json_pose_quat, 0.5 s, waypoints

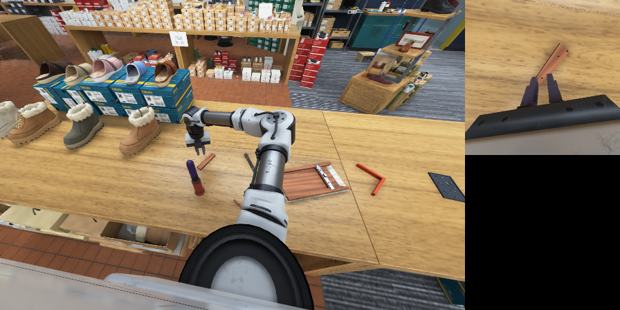R 743 256 83, 0 0 -100, 35 -94 0, 19. Base. Head 9 50. Camera 246 12 689, 64 10 -77, 16 -99 0
{"arm": {"position": [0.743, 0.256, 0.083], "rotation": [0.001, -0.984, -0.178, 0.001], "gripper": 0.019}, "base": [0.000, 0.000, 0.000], "head": [0.156, 0.871]}

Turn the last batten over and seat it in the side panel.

{"arm": {"position": [0.745, 0.242, 0.064], "rotation": [0.001, -0.993, 0.120, 0.000], "gripper": 0.044}}
